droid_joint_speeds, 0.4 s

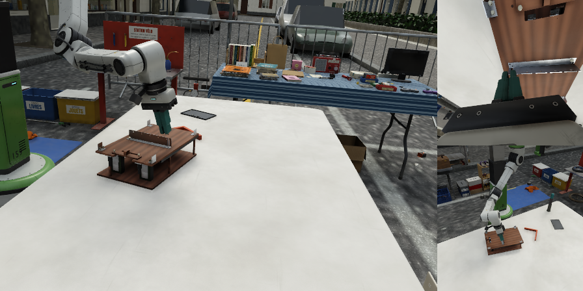R joints 73 46 -46 60 -136 90 69, 781 -380 904, 19 14 -97, -96 22 -16, 4. Torso joints 549. Base. Camera 1058 -1394 1266, -10 93 -36, 99 13 7

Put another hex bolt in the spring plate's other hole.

[0.00, 0.00, 0.00, -0.01, 0.00, -0.01, 0.01, 1.00, 0.000, 0.000, 0.000, 0.000]
